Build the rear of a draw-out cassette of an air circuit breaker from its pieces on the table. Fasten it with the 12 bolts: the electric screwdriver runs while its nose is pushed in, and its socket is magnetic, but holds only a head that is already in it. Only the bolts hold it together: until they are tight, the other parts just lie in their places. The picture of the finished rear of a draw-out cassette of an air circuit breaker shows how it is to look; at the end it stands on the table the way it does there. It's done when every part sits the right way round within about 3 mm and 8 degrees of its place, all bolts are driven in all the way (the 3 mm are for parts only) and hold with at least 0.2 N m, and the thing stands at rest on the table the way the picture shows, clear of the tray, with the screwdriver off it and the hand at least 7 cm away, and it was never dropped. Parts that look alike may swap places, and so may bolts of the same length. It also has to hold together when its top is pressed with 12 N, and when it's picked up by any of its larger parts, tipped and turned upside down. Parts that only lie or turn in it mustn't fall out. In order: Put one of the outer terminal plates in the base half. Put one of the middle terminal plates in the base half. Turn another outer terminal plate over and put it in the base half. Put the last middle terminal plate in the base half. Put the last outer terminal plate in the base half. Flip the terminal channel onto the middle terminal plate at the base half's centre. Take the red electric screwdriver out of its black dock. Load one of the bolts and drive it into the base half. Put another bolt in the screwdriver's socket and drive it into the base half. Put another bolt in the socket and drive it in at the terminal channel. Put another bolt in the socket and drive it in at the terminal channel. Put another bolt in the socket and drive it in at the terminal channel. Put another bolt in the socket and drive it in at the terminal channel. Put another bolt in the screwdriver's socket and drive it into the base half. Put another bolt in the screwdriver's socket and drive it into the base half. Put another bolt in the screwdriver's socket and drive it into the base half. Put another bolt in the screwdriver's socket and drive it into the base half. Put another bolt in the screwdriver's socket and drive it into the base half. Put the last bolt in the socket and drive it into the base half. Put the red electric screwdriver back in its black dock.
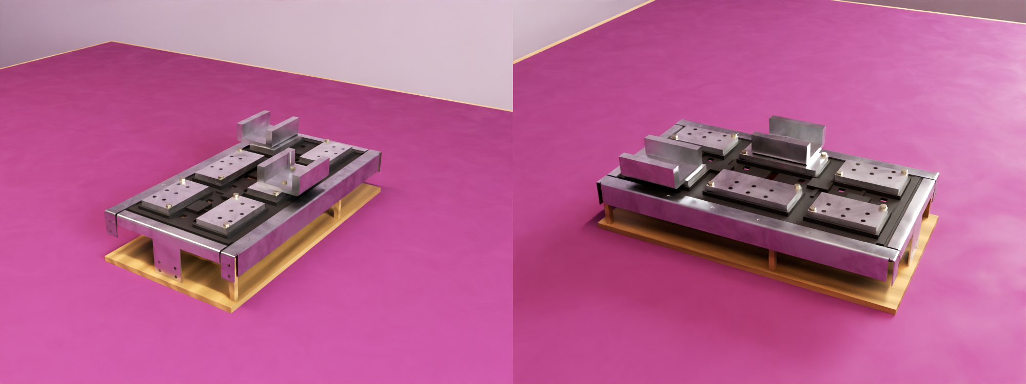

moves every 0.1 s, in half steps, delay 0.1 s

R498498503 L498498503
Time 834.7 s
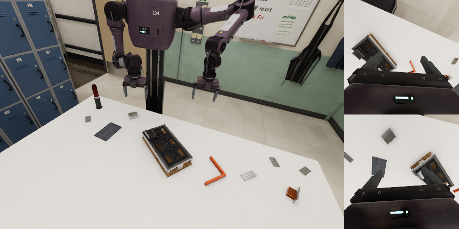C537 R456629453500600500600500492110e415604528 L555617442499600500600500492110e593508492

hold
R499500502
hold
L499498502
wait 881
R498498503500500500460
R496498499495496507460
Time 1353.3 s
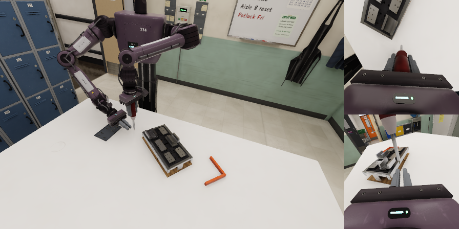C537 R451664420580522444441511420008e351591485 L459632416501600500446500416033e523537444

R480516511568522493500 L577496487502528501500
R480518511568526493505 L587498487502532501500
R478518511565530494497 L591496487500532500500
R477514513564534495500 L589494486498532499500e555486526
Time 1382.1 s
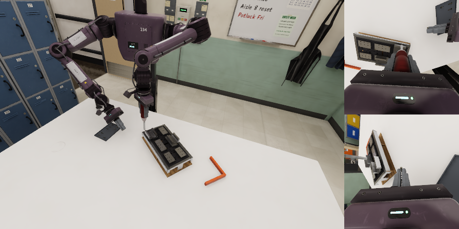C537 R442671425565560454427566483002e344582486 L471631414500600500440500580033e533530448

R527482492436468505500 L444492515499536502500
R524482493432472507500 L460494512499526502500
R526480491431474509500 L476494507500518500500
R526482491434478508500 L487496505502510501500
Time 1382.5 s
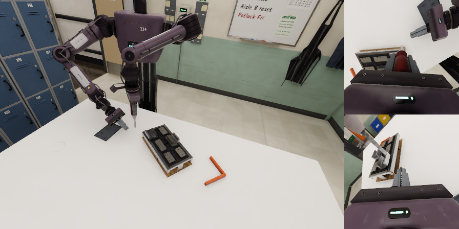C537 R447668422575539447434542438002e347586486 L459630417500600500462500593033e522528446

R523484491437482508500 L495496504
R527486489447486507500
R535488485462492506500
R533492484478496504500
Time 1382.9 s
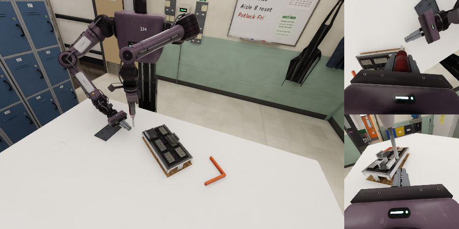C537 R453664419581519444442506419002e354592484 L458630417499600500465499594033e520528445

R523496487
R515498493
hold
hold
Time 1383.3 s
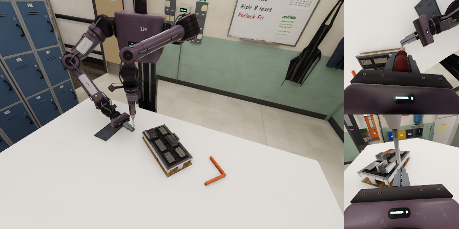C537 R457664416581517444443500418002e359595482 L458630417499600500465499594033e520528445

hold
hold
R502498501
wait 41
L502500501
L498504499
L496508499498502499500
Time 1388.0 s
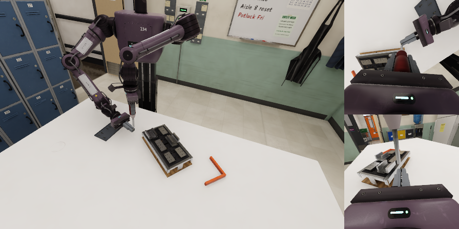C537 R457664416581517444443500418002e359595482 L458630417499600500465499594033e520528445

L497508501
L499504502
L500502500
L502502501
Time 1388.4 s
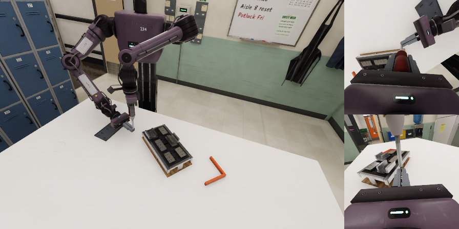C537 R457664416581517444443500418002e359595482 L457632416500600500466500594033e519529445

hold
L502500501500492500500
L502500501500474500500
L503498502499458502500
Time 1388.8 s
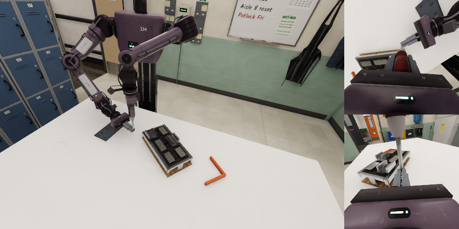C537 R457664416581517444443500418002e359595482 L457633416500600500463500593033e518530444

L504498505499450502500
L504498505500448500500
L501498506500448500500
L499500504500446500500
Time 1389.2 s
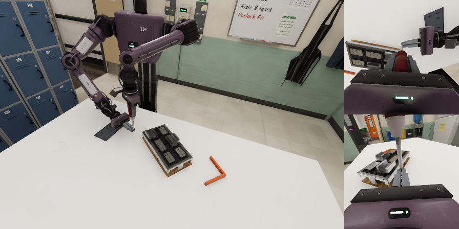C537 R457664416581517444443500418002e359595482 L458633416499600499433500574033e521533444

R501496503498500499500 L498500503500446500500e494512498
Re505500493 L499500502500446500500
L499498502500448500500
L500498500500446500500
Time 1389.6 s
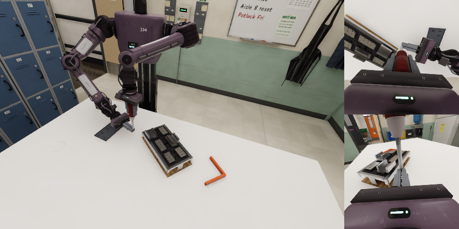C537 R457664417581517444443500418002e359595481 L457634417500600500411500545033e521536444

L502500501500442500500e497512498
R501500503 L502498501499436502500e496498499
L503496502497432501500
L503496502498430499500e498504499
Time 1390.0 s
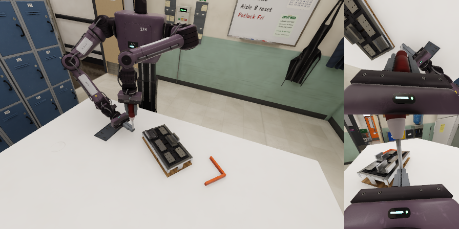C537 R457664416581516444443500418001e359594481 L457634416500600500400500495033e521537443

L502498504500428500500e493498500
L501498503500430500500
L501498503498434499500e494504498
L501498503500440500500e490492500
